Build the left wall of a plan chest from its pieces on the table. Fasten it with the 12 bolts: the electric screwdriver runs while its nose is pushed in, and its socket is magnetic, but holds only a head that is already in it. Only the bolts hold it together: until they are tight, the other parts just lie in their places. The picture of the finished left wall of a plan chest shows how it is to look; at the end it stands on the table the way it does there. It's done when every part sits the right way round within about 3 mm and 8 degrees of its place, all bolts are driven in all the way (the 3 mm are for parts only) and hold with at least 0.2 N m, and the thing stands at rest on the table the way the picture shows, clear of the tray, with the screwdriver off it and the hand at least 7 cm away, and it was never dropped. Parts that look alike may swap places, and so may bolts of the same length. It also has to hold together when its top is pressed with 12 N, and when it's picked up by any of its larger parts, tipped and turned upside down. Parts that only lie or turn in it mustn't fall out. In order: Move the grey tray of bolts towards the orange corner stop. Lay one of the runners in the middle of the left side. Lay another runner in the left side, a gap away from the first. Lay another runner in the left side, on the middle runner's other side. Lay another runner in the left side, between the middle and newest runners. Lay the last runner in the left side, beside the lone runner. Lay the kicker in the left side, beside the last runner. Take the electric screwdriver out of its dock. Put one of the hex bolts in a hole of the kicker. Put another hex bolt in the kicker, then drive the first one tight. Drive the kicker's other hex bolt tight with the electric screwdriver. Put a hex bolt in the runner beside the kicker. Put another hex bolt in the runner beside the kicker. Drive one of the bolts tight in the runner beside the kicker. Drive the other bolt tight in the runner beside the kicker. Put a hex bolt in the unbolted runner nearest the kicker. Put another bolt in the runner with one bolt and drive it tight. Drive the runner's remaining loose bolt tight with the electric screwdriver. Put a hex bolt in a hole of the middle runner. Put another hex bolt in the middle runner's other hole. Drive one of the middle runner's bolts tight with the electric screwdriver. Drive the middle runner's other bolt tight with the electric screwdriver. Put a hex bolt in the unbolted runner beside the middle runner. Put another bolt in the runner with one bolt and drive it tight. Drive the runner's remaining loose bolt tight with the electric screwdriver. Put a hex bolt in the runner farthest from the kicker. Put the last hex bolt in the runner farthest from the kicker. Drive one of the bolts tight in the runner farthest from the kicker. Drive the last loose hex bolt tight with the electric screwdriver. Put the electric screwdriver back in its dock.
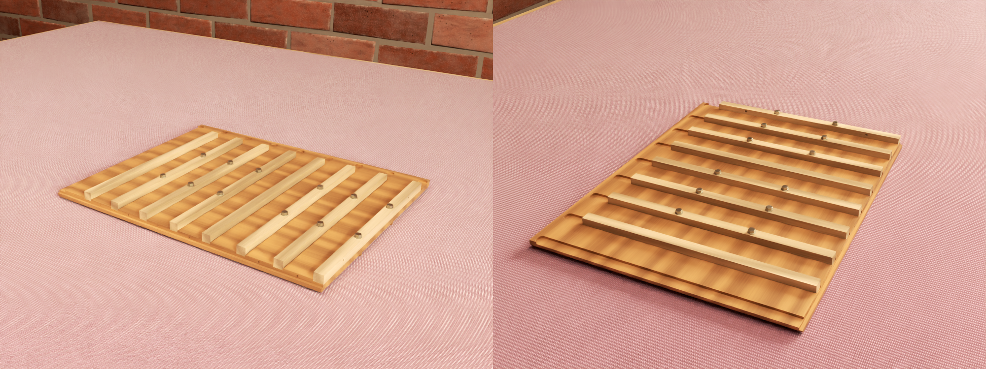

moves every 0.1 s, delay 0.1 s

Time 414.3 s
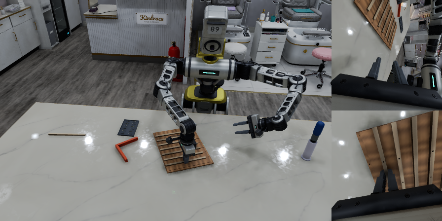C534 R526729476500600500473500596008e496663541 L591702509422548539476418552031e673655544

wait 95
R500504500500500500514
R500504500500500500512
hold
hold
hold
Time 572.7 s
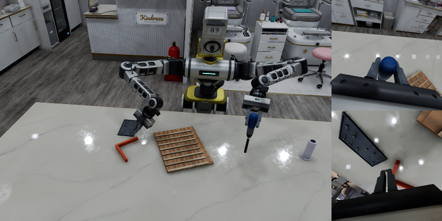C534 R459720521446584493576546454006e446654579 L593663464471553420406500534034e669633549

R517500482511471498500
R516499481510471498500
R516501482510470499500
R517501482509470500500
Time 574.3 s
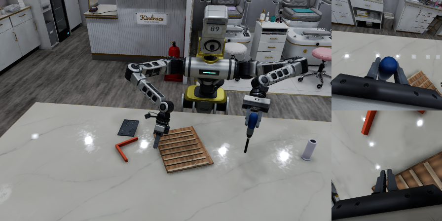C534 R490720490477589461500540592006e459649563 L593663465471553420406500534034e669632549

R519499484501470508500
R519499485501470508500
R520499485500470509500
R520499484499470509500
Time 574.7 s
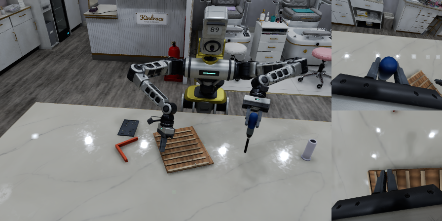C534 R498720483485588454455535582006e462649560 L593663465471553420406500534034e669633549

R521499484499470510500e510497492
R520498485498470511500
R519498485497471511500
R519499486497471511500
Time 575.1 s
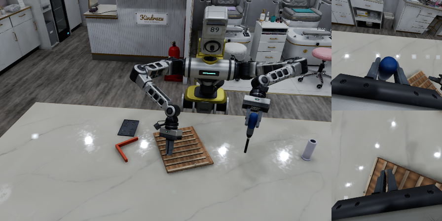C534 R506719477493585448422528556006e466648557 L593663464471553420406500534034e669633549

R519500485496471512500
R520500485495472512500
R518501486495475511500
R516503489496479510500
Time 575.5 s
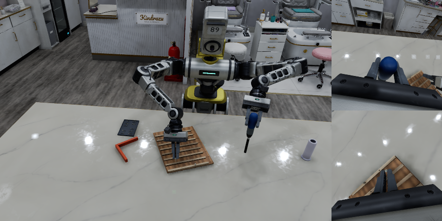C534 R515719470502582442402514516006e470649553 L593663465471553420406500534034e669633549

R512506493497484507500
R509507495498488505500
R505508497498493503500
R502507499
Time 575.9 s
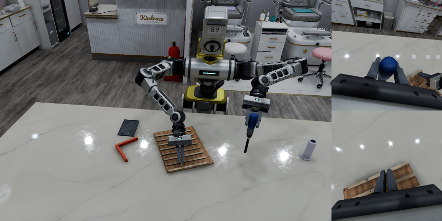C534 R521722466509579440401502488006e473651551 L593663465471553420406500534034e669633549

R500505501500500500500
R499503501
hold
hold
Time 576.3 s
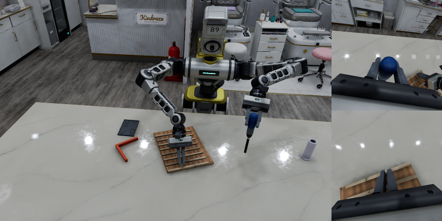C534 R521724466509579440401501487006e473652550 L593663465471553420406500534034e669633549

R500500500
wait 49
R500501500
R499503500
R500504499
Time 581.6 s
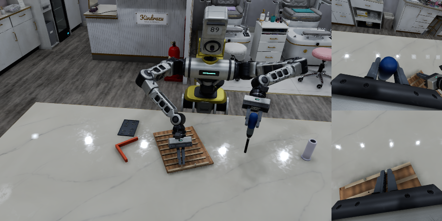C534 R521725466509579440401501488006e474653550 L593663465471553420406500534034e669633549

R500503499
R500502500
R500502500
Re502497499
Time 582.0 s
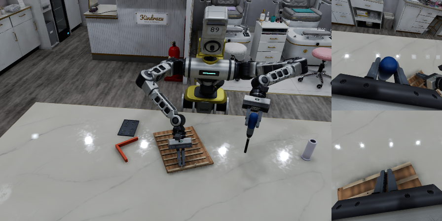C534 R521726466509579440401501488006e474653550 L593663465471553420406500534034e669633549

R500501500
R500501500
hold
hold
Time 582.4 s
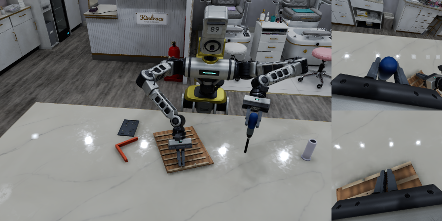C534 R521727466509579440401501488006e474653550 L593663464471553420406500534034e669632549

hold
hold
hold
hold
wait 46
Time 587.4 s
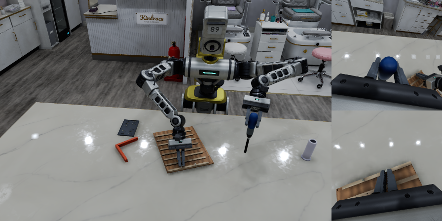C534 R521727466509579440401501488006e474653550 L593663464471553420406500534034e669632549

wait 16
R501500501
hold
hold
R500500500500500500514
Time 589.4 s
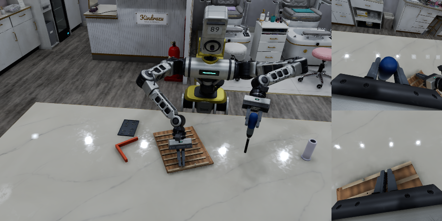C534 R521727466509579440401501488006e474653550 L593663464471553420406500534034e669632549

R500500500500500500508
hold
hold
hold
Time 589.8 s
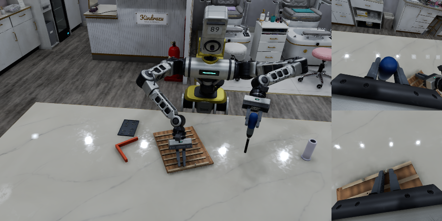C534 R521727466509579440401501488014e474653550 L593663464471553420406500534034e669632549

hold
L499499501
R500499500 L495500501500502500500
R500496501 L488501501500504500500
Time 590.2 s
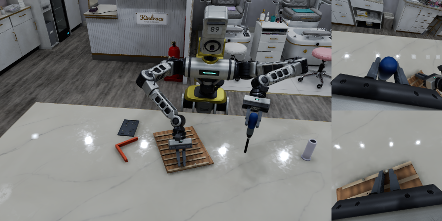C534 R521727466509579440401501488014e474653550 L593663465471553420406500535034e669632548

R501490501 L480504500501505500500
R502487501498498500500 L471505500501508500500
R507487500496496499500 L462507502501511499500
R511490500494494499500 L456507504501513499500
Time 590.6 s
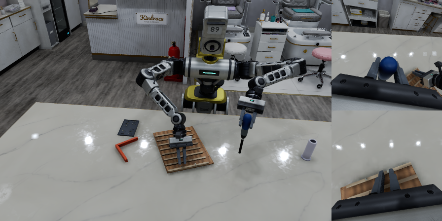C534 R522723466509579439401501486014e474651550 L585665465465554424409500542034e665632545

R514495498492493499500 L454509504500514500500e476499485
R514501497492493499500 L455509503500514500500
R512508498494494500500 L455510504500514500500
R509511499495496500500 L454511505500514501500
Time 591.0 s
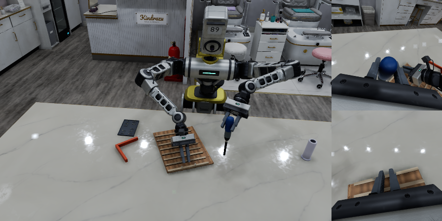C534 R528721465518571432403501476014e473653551 L562669466449555434421500562034e652633536

R505512499 L454511503500514501500e472506485
R502510500 L457510501499513501500
R501508501 L462511500499512501500
R500505501 L468512500499510501500
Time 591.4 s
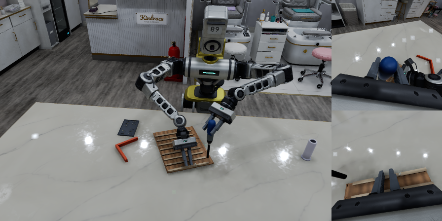C534 R530726465519569430404500473014e473657550 L543675467436554446435500576034e640637530

R499504500 L476511499499507500500
R499504501500500500492 L484510499499505500500
R499505501 L492508499
L497506500
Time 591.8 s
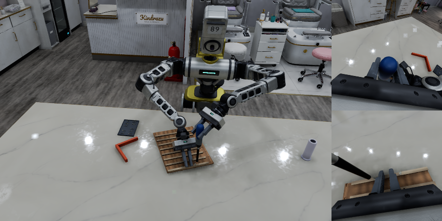C534 R530726465519568429404500473002e473658550 L533680466430553452444500583034e634642527

L500502500
hold
L501500500
L501500500
hold
